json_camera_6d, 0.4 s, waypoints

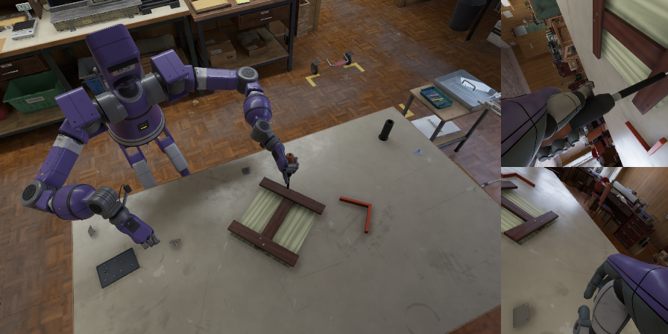R -352 255 1023, 5 61 79, 83 41 -37, 5, tips 18 33 106, 18 61 108, 6 44 74, -10 40 66. L 204 6 1143, 95 27 15, 16 -84 51, 0, tips 66 -96 78, 21 -30 74, 5 -26 66, -11 -25 61. Base. Camera 1119, -5 -61 -79
{"right": {"position": [-0.352, 0.255, 1.023], "rotation": [0.553, -0.676, 0.487, 0.832, 0.414, -0.370], "gripper": 0.005, "thumb": [0.018, 0.033, 0.106], "index": [0.018, 0.061, 0.108], "middle": [0.006, 0.044, 0.074], "ring": [-0.010, 0.040, 0.066]}, "left": {"position": [0.204, 0.006, 1.143], "rotation": [-0.264, 0.461, 0.847, 0.164, -0.844, 0.511], "gripper": 0.000, "thumb": [0.066, -0.096, 0.078], "index": [0.021, -0.030, 0.074], "middle": [0.005, -0.026, 0.066], "ring": [-0.011, -0.025, 0.061]}, "base": [0.000, 0.000, 0.000]}

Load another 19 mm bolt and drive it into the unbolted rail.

{"right": {"position": [-0.352, 0.255, 1.023], "rotation": [0.553, -0.676, 0.487, 0.831, 0.414, -0.370], "gripper": 0.005, "thumb": [0.018, 0.033, 0.106], "index": [0.018, 0.061, 0.108], "middle": [0.006, 0.044, 0.075], "ring": [-0.010, 0.040, 0.066]}, "left": {"position": [0.213, 0.010, 1.144], "rotation": [-0.268, 0.461, 0.846, 0.164, -0.844, 0.511], "gripper": 0.000, "thumb": [0.065, -0.096, 0.079], "index": [0.021, -0.030, 0.070], "middle": [0.005, -0.029, 0.061], "ring": [-0.011, -0.029, 0.057]}, "base": [0.000, 0.000, 0.000]}
